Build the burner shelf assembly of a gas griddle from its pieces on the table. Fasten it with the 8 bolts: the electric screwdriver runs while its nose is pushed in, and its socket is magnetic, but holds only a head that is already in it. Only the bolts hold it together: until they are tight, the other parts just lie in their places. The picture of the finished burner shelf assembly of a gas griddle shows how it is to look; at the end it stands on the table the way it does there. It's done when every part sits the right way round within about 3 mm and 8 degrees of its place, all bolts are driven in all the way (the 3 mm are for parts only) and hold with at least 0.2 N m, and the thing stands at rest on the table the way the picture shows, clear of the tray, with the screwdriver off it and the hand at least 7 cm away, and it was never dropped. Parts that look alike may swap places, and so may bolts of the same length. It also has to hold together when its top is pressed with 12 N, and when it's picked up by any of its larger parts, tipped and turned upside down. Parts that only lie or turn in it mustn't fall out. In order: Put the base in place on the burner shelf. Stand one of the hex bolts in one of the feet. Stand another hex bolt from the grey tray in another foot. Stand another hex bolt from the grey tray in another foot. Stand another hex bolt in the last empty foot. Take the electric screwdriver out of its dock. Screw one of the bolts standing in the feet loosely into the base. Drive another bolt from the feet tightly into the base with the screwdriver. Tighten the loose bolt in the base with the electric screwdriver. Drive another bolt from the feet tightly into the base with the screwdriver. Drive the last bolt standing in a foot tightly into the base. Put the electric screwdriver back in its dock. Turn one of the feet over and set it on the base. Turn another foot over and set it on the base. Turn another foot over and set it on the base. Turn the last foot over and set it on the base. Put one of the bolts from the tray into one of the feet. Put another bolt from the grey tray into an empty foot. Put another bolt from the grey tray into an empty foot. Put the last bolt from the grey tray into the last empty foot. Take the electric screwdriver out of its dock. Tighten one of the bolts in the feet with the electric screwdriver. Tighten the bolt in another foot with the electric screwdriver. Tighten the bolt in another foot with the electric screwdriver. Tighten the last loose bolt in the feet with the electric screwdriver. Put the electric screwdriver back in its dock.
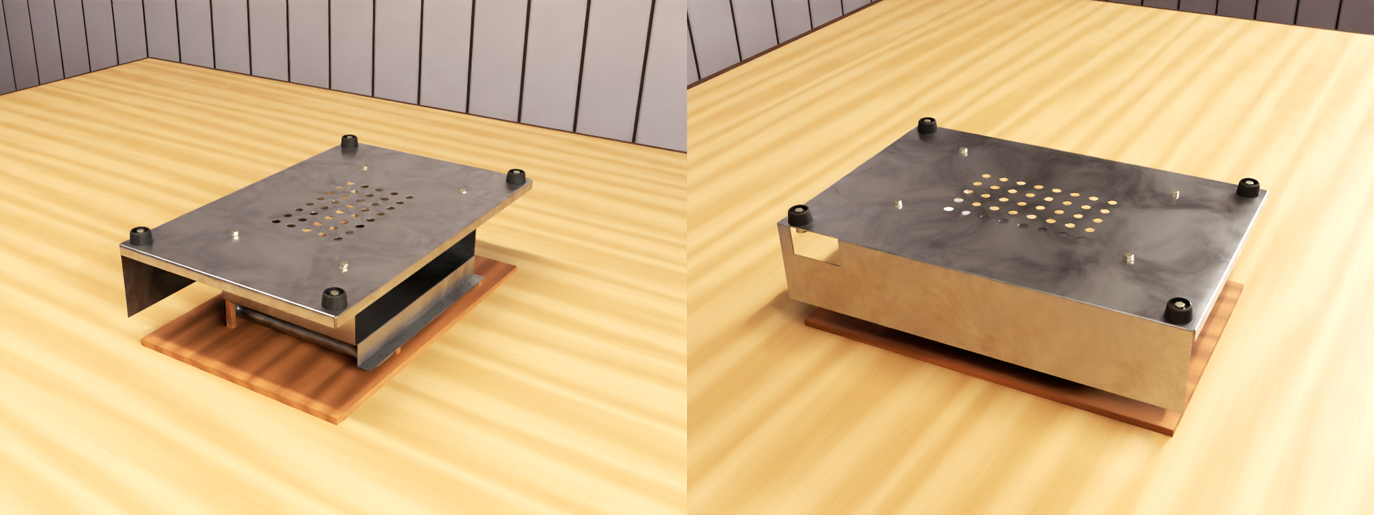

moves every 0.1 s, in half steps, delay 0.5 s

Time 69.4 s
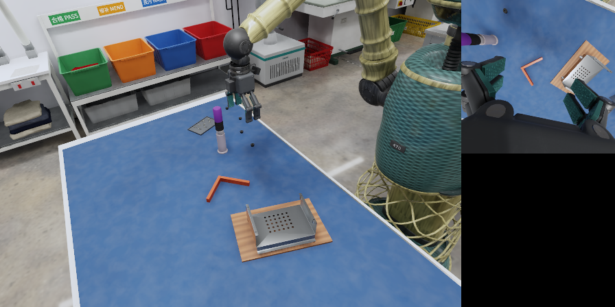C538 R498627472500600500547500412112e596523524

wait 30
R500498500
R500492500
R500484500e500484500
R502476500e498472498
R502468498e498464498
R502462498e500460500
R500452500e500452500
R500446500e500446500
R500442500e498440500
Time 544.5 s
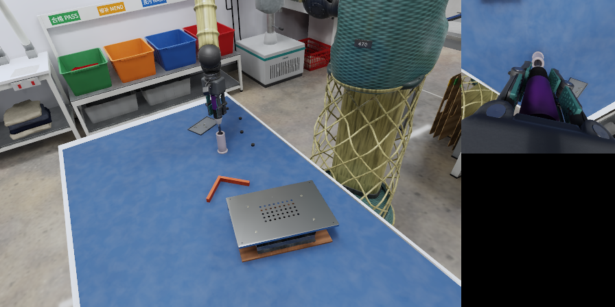C538 R471654524500600500419500558034e478493587

R500508500
R502506500
R502504500
R502504500
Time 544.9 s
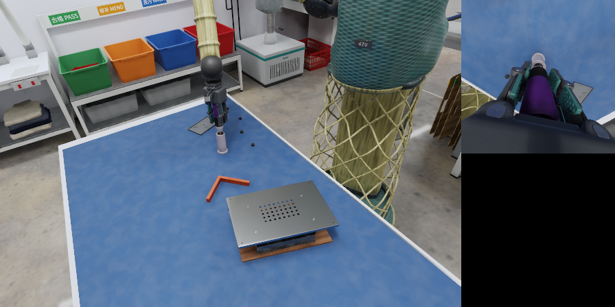C538 R471664523500600500419500558034e475499578

R502504500
R502504500
R502504500500500500525
R502502500
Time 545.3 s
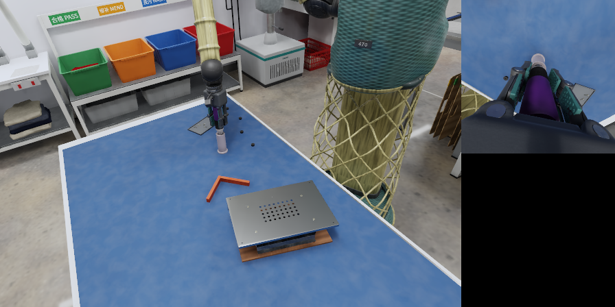C538 R471666523500600500419500559034e474500577

hold
hold
hold
hold
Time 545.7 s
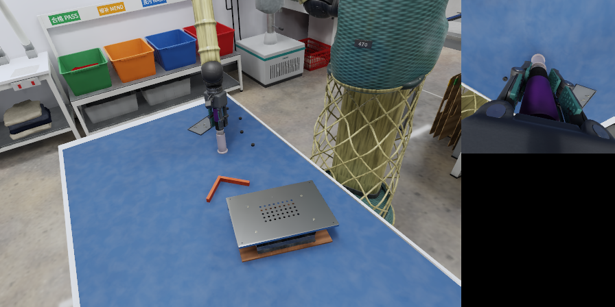C538 R471668523500600500419500559034e474501575

hold
hold
hold
hold
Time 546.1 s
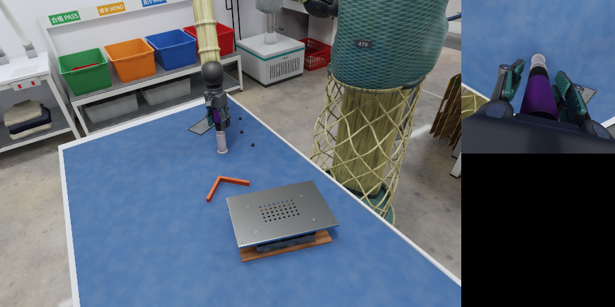C538 R471668524500600500419500559060e473502575

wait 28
R500496500
R500490500
R502480500
R502466500
R500450500
R502436500
R502424502
R502414500e531464569
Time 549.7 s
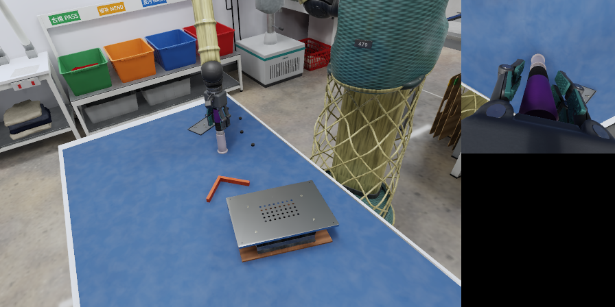C538 R471667524500600500419500559060e474501576

R502416498
R500428500
R500442500
R500452498
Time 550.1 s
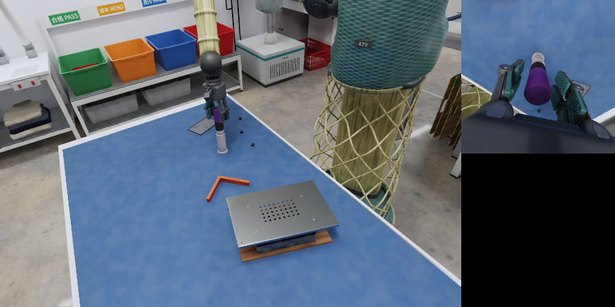C538 R471657524500600499419500559060e477495583

R500464498
hold
hold
R500500498
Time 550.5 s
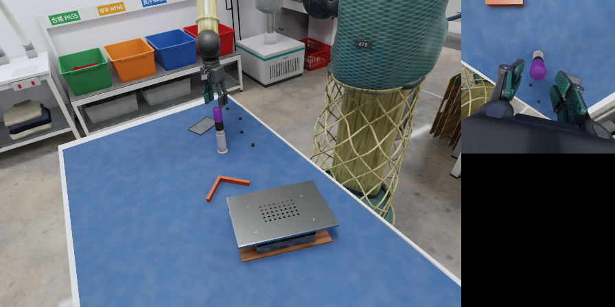C538 R471639524499600499419500559060e484487597

hold
hold
hold
R502500502 B500500496
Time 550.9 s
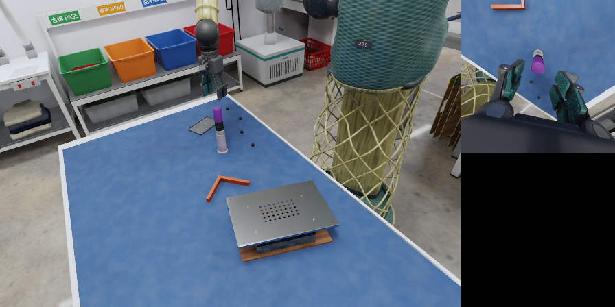C538 R471632524500600500419500559060e487484602

R497500514500502500500 B500500484
R492498541500508500500 B500500467
R489498571500512500500 B500500452
R494498579500512500500 B500500443
